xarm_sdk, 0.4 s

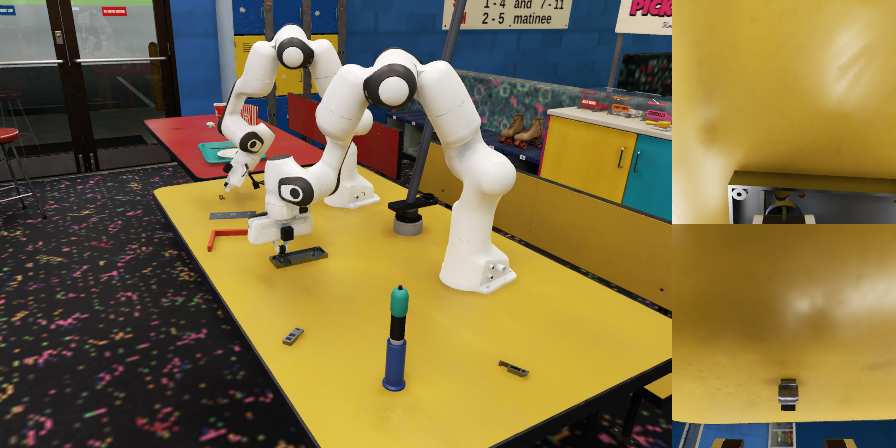R 452 -596 52, 60 -14 -79, 22 98 0, 44. L 477 9 40, 1 -1 -100, -100 -5 -1, 3. Camera 1016 1326 711, -45 -81 -39, -88 48 1
right.set_servo_cartesian([452.1, -595.6, 52.1, -179.7, 37.9, 167.4])
right.set_gripper_position(467)
left.set_servo_cartesian([476.8, 8.5, 39.7, -179.6, -0.3, -87.4])
left.set_gripper_position(30)

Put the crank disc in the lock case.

left.set_servo_cartesian([477.2, 10.4, 31.4, -180.1, -1.6, -87.6])
left.set_gripper_position(35)
